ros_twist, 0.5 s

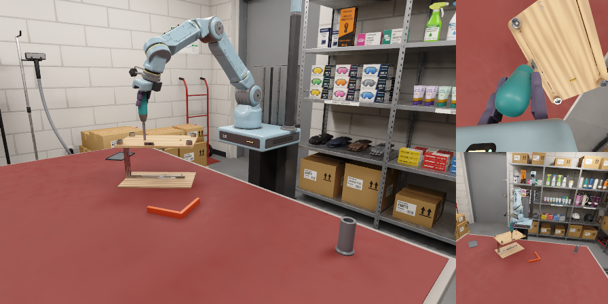R 679 37 342, 17 -30 -94, -87 -49 0, 34. Base. Camera 1227 1086 450, -66 -70 -26, -73 68 1

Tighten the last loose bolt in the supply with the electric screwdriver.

twist: {linear: {x: 0.001, y: -0.002, z: -0.010}, angular: {x: 0.00, y: 0.00, z: 0.00}}
gripper: {position: 0.000}
cmd_vel: {linear: {x: 0.000, y: 0.000}, angular: {z: 0.000}}
